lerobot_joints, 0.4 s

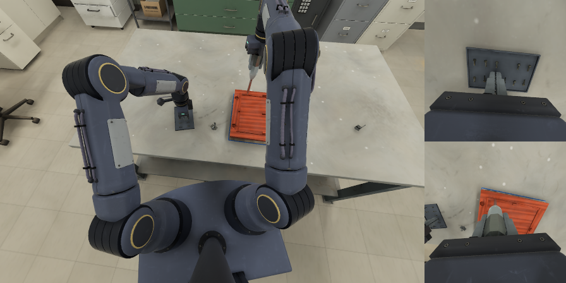R joints -15 50 -42 49 12 84 -14, 614 -293 212, 0 1 -100, -2 -100 -1, 34. L joints -16 58 1 81 -27 49 126, 531 47 15, 0 0 -100, 100 -1 0, 2. Torso joints 456. Base. Camera 36 -11 689, 45 -7 -89, -16 -99 0
{"right_j1.pos": -14.5, "right_j2.pos": 50.3, "right_j3.pos": -42.2, "right_j4.pos": 49.4, "right_j5.pos": 12.0, "right_j6.pos": 83.8, "right_j7.pos": -13.8, "right_grip.pos": 31, "left_j1.pos": -16.2, "left_j2.pos": 58.2, "left_j3.pos": 1.0, "left_j4.pos": 81.4, "left_j5.pos": -26.7, "left_j6.pos": 49.4, "left_j7.pos": 125.5, "left_grip.pos": 2, "t1.pos": 455.9, "forward.pos": 0.0, "left.pos": 0.0, "turn_left.pos": 0.0}

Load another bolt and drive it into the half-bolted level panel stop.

{"right_j1.pos": -14.6, "right_j2.pos": 50.2, "right_j3.pos": -42.1, "right_j4.pos": 49.9, "right_j5.pos": 11.9, "right_j6.pos": 83.6, "right_j7.pos": -13.9, "right_grip.pos": 1, "left_j1.pos": -16.2, "left_j2.pos": 58.4, "left_j3.pos": 0.9, "left_j4.pos": 81.4, "left_j5.pos": -26.8, "left_j6.pos": 49.3, "left_j7.pos": 125.6, "left_grip.pos": 0, "t1.pos": 455.9, "forward.pos": -0.1, "left.pos": 0.0, "turn_left.pos": 0.0}
